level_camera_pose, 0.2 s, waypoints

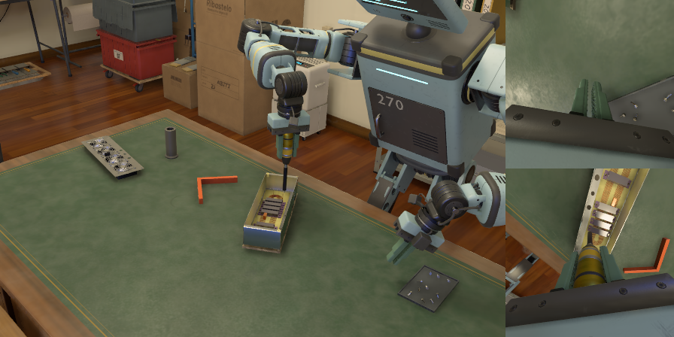R 113 726 1420, 0 100 0, -95 0 -30, 33. L 373 857 1105, -48 87 6, 88 48 -2, 8. Base. Camera 918, 1 48 88, 100 -2 0
R528682605500600500405500470033 L593714526452587506588548498008 B500500500

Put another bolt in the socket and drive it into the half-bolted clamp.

R528684605500600501404500470000 L604718514476596485591516461018
